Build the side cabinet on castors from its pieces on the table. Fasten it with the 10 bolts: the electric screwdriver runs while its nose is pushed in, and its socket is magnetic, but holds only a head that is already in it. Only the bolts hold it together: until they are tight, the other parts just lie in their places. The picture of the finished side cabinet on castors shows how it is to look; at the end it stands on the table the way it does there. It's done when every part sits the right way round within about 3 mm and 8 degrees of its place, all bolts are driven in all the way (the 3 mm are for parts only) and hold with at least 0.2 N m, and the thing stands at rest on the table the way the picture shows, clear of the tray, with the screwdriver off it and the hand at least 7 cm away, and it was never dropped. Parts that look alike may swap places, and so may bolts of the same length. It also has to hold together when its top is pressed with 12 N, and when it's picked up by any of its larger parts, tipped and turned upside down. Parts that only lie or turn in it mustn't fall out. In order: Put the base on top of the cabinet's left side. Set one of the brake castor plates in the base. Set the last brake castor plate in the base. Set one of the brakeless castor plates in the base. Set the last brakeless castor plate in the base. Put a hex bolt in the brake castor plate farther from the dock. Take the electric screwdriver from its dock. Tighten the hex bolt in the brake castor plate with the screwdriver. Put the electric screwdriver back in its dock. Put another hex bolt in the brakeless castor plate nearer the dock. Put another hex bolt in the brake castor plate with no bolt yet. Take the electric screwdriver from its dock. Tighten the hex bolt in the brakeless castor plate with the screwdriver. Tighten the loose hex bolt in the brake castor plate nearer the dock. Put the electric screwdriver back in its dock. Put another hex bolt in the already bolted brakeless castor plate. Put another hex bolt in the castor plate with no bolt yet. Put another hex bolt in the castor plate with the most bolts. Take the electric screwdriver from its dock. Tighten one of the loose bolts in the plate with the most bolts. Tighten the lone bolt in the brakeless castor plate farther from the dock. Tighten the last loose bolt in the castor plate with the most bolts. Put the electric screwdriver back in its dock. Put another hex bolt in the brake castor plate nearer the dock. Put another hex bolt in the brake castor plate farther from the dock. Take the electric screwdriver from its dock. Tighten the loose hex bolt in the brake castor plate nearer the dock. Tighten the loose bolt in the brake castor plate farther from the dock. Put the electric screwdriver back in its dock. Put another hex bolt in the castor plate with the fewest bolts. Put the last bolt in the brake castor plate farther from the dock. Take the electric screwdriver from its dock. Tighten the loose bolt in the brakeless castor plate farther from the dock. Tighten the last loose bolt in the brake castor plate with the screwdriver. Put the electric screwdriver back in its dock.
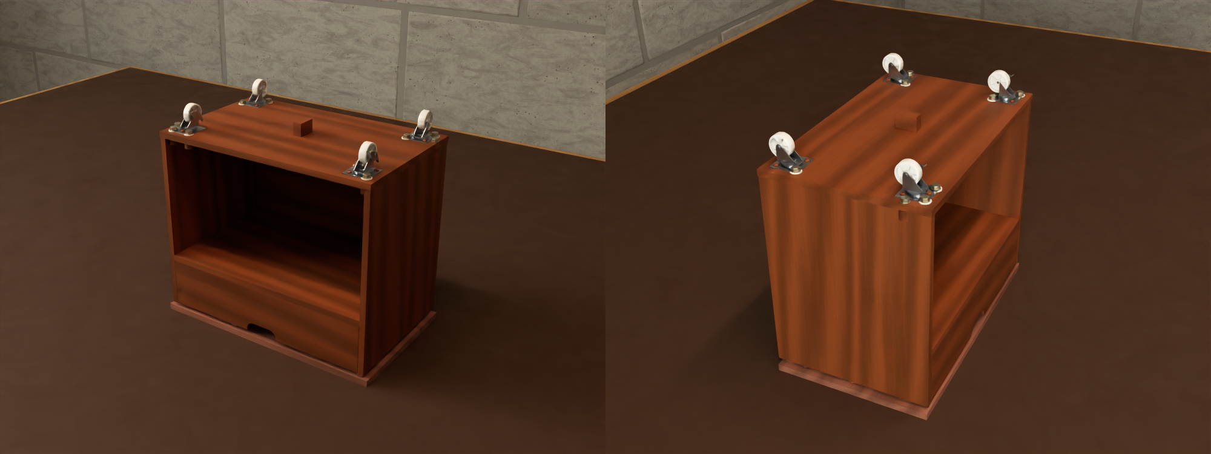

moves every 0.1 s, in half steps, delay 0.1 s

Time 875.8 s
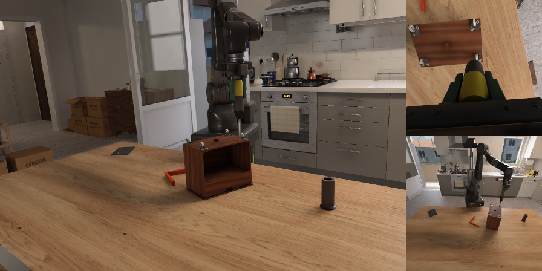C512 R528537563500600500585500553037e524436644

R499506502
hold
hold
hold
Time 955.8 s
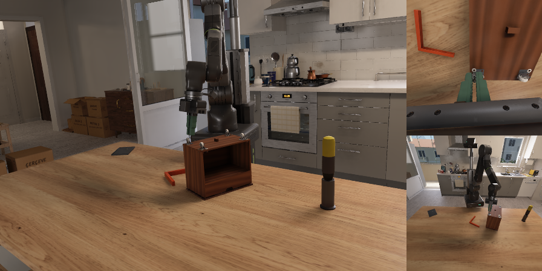C512 R483568564484598489561501421006e514441626

R499510502
R499510502
R500510503
R500508503
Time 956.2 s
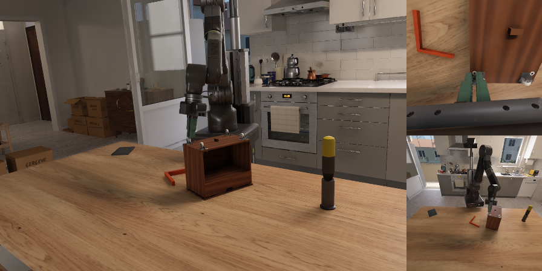C512 R483571564484598489561501421006e514442624

R502504501
R500502500
R499502502
R500502503
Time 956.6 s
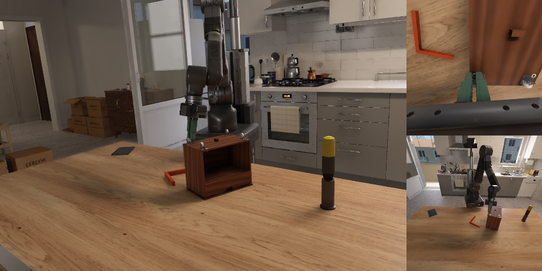C512 R483572564484598489561501421006e513443622

hold
hold
R499500502
R499502502
hold
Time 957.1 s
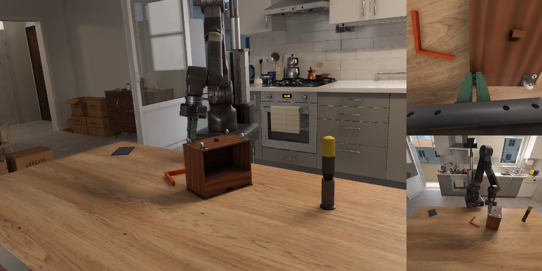C512 R483573565484598489561501421006e513443622

R502502501
R502502501
R499502502
R499504502
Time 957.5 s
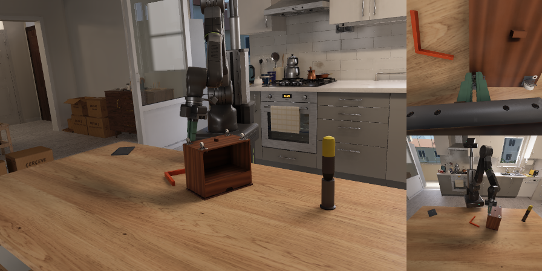C512 R483573564484598489561501421006e513443621

R499504502
R500504503
hold
hold
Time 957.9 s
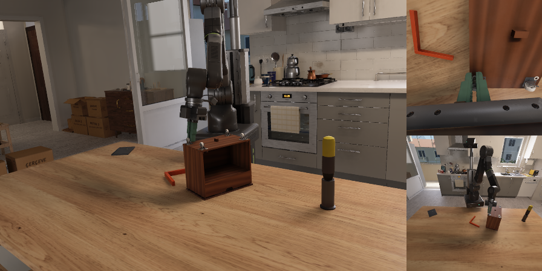C512 R483574564484598489561501421006e513443621

R500500500
R500502500
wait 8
R499502502497500500514
R499502502497500500508
R499502502500500500500
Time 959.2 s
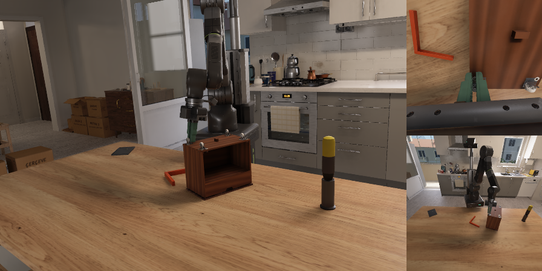C512 R483575564484598488561500421006e513443621

hold
hold
hold
hold
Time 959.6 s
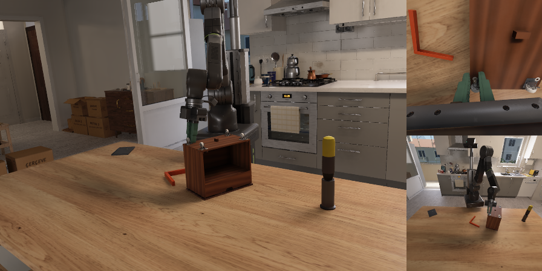C512 R483575565484598489561500421014e513443620

R503496502
R504492505
R505486506
R508482506
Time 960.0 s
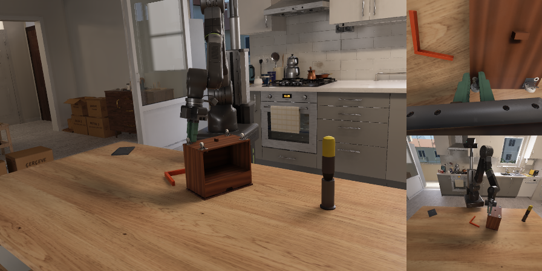C512 R483574565484598488561501421014e513443621

R505478504
R500476503
R496482499
R494488495
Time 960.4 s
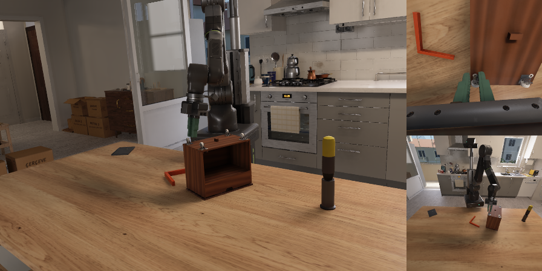C512 R484570565484598488561500421014e514441626

R492494494
R492496497
R494498498
hold
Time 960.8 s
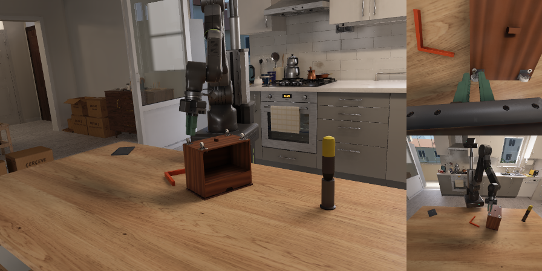C512 R483568564484598488561500421014e514441626

hold
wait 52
R500496503500500500506
R497486510501502498500
R492474519500504497500
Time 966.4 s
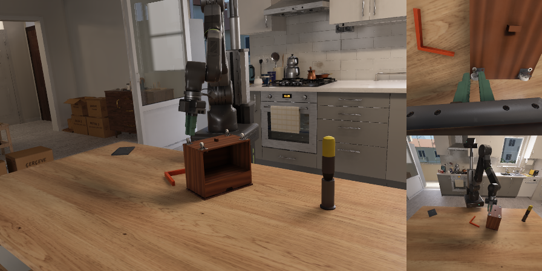C512 R482568564484598489561501421014e514441626

R487472533501514493500
R483480548505524486500
R478488554505528484500
R476492557503530482500
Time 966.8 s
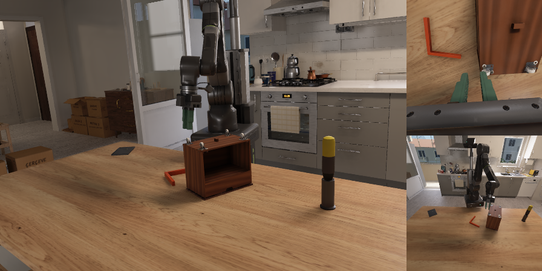C512 R480563571489599492552499415020e513439633

R476496560503530482500
R476498560503530482500
R476500557502532481500
R476502557502532481500
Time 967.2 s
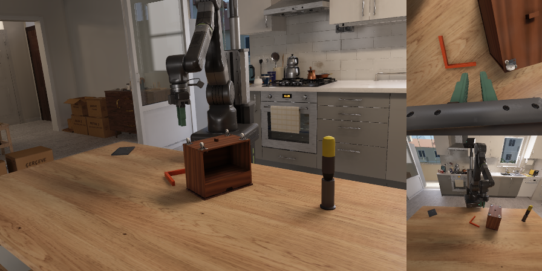C512 R474562584501600495531495405020e509437639

R476504557501532483500
R477506556499530482500
R476506554498530483500
R476506554498532483500
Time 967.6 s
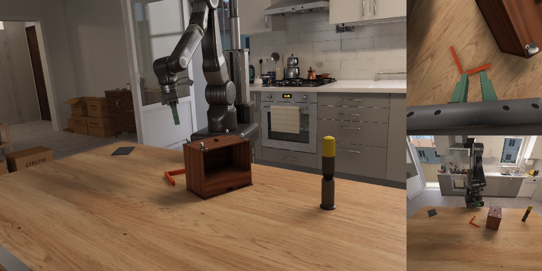C512 R469563596514599493506492401020e505437643

R476506554497532485500
R474508553497532485500
R475508552495532484500
R475508552494530485500
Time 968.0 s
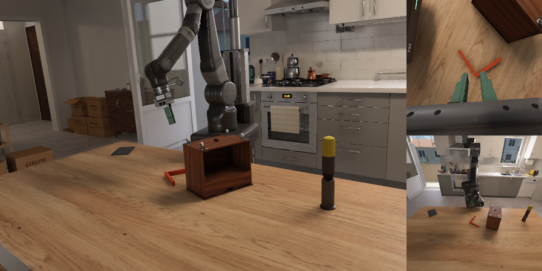C512 R463565608524596485480490402020e500437646

R475508552494530485500
R475510552493532487500
R474510550493532487500
R476508550493532487500
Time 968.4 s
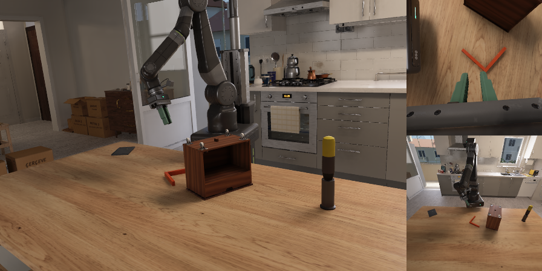C512 R457567619530592473456488411020e493438649

R475508549491532488500
R473510548490532490500
R472510549490532490500
R472510549490534490500
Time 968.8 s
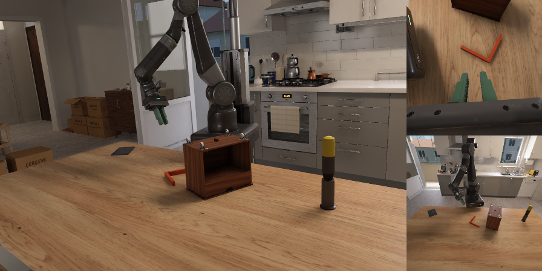C512 R451569630530586459435487425020e484440654

R472510549490534490500
R470512548489532491500
R469512547488532493500
R469512547488532493500
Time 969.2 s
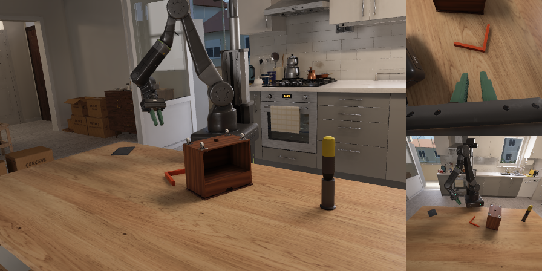C512 R444571641524580445417487446020e475443662

R470512548489534494500
R470512548489534494500
R472512546488534496500
R469514547490534497500
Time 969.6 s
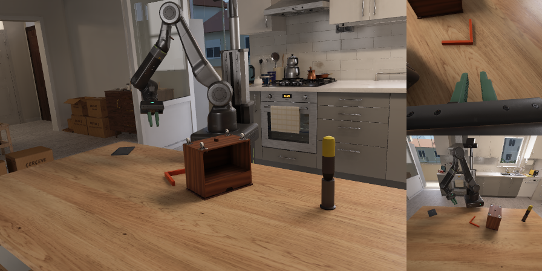C512 R437574652512573433405488470020e467447672

R466514547490534497500
R466514547490534497500
R466512547488534499500
R466512547488534499500
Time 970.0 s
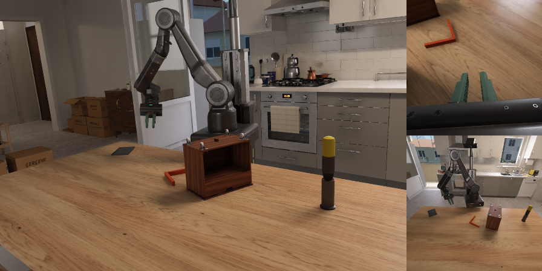C512 R429577662496567426401489496020e462452684

R469514547490534500500
R469516547490534500500
R468516548490534500500
R465518549492536501500
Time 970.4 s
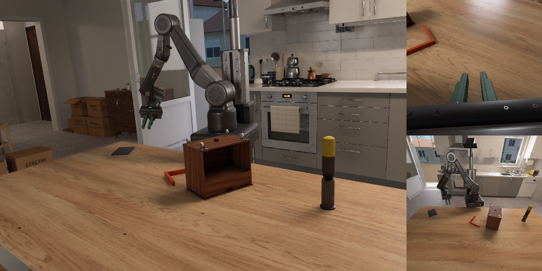C512 R422580673476561424403491523020e460457695

R465518549493536502500
R468518548490534503500
R466518550490534503500
R466518550493536502500
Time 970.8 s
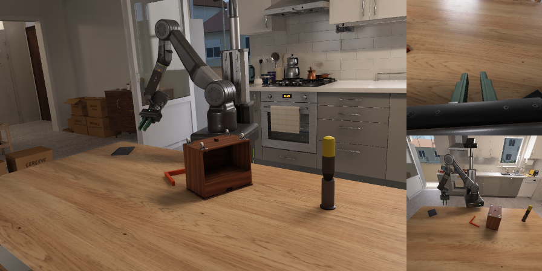C512 R414584684456555429413493548020e459463705

R466518550495536504500
R468520548495536504500
R468522548493536502500
R468522548495536504500
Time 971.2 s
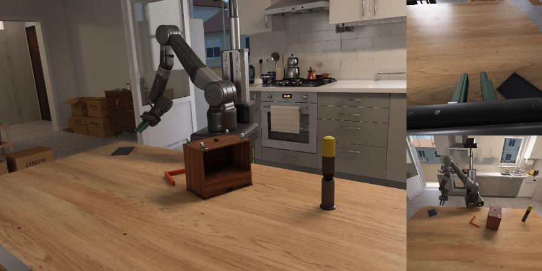C512 R406589696437550441429494570020e458468714

R468524548495536504500
R468526548495536504500
R468524548496536505500
R469526547498536503500
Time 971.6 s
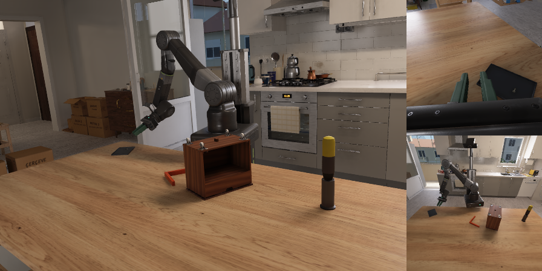C512 R399594707422546457451497587020e457475721

R470528545498536503500
R471530544498538503500
R471532541498538503500
R473534538499536504500
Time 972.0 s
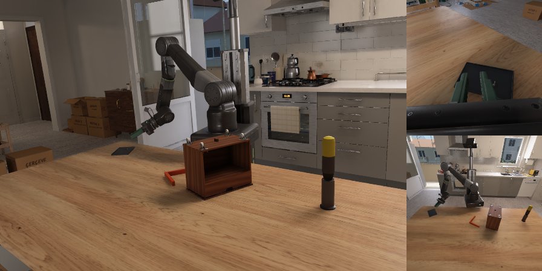C512 R392601718412544479476498597020e454482726

R475536532499534504500
R478534526498530503500
R484530518499526502500
R489528511502520501500
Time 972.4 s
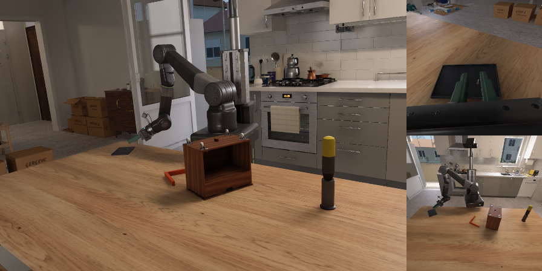C512 R386609726409542501502500600020e449492730

R491524505502512501500
R492520501
hold
R500502497
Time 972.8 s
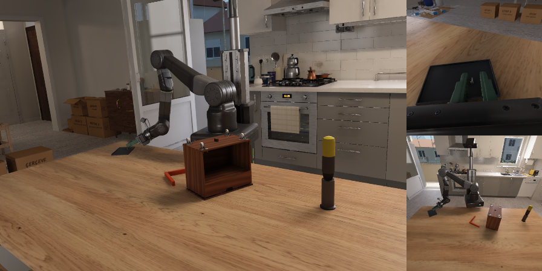C512 R384615728410541511512500599020e445498730

hold
hold
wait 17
R500498497500502500492
R496500495
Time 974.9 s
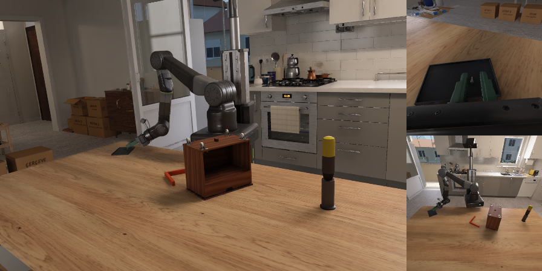C512 R384615728409541511512500599020e445499730

R493502492
R493504492
R496504495
R500506497
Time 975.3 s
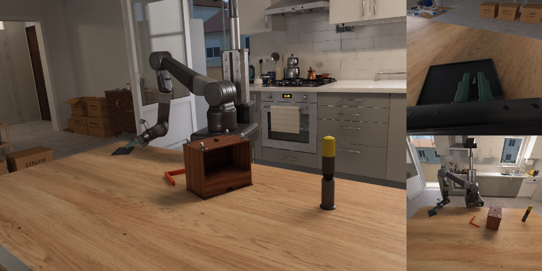C512 R382616726410541511512500599012e444499729

R501506498
R501504498
R501502498
R500502497
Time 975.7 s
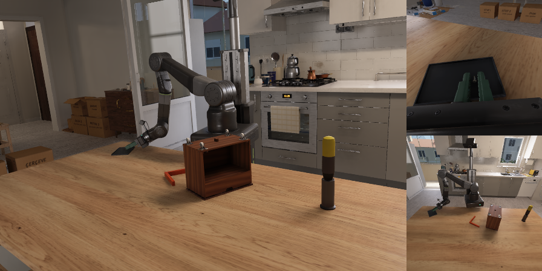C512 R382617727410541511512500599012e443501729

R500502497
hold
R501502498
hold
hold
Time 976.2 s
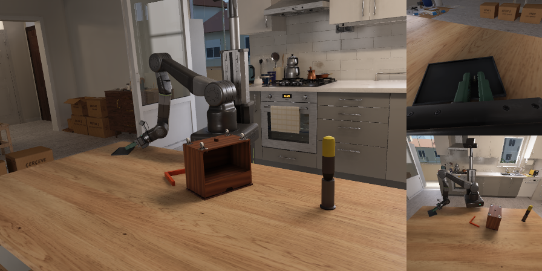C512 R382618727409541511512500599012e443501730

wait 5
R500500497
R500500497500500500496
hold
hold
hold
R501500498500500500495
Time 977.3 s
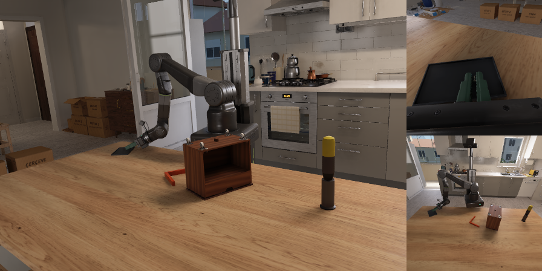C512 R382618726409541511512500599006e443502730

hold
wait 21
R502498497
R504482495498496499500
R505464491498492499500
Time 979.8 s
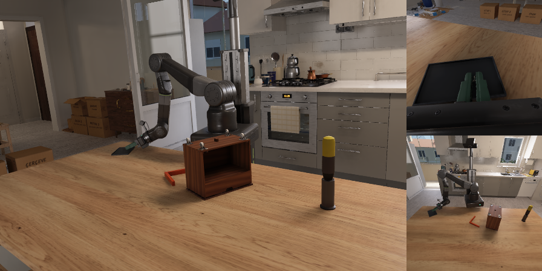C512 R382617726409541511512500599006e443502730

R509452479499482502500
R514446465496470502500
R522446456494464501500
R526448447494464501500
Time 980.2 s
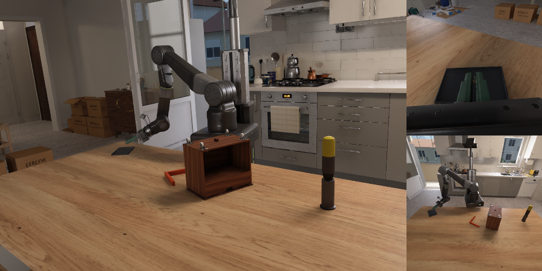C512 R385607721409540495495503600006e448492728

R528454441494464501500
R531456438496462499500
R535460436496460499500
R536464434496462499500
